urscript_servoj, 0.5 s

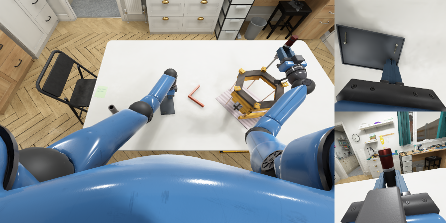R joints 46 30 76 76 -48 -69, 671 -593 344, 100 1 2, 1 -100 0, 30. L joints -24 41 38 0 -79 -61, 599 -17 15, -1 0 -100, 100 9 -1, 2. Torso joints 681. Base. Head 0 64. Camera 92 0 826, 44 0 -90, 0 -100 0
servoj([0.7986, 0.5234, 1.3239, 1.3346, -0.8392, -1.2067]) # right
rq_move(175) # right
servoj([-0.4204, 0.7122, 0.6680, 0.0040, -1.3847, -1.0624]) # left
rq_move(250) # left
set_torso([0.681])
set_base([0.000, 0.000, 0.0000])
set_head([0.0010, 1.1187])

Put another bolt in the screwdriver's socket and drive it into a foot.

servoj([0.7968, 0.5211, 1.3311, 1.3268, -0.8397, -1.1983]) # right
rq_move(255) # right
servoj([-0.4200, 0.7142, 0.6602, 0.0049, -1.3780, -1.0628]) # left
rq_move(255) # left
set_base([0.000, 0.000, -0.0001])
set_head([0.0038, 1.1187])
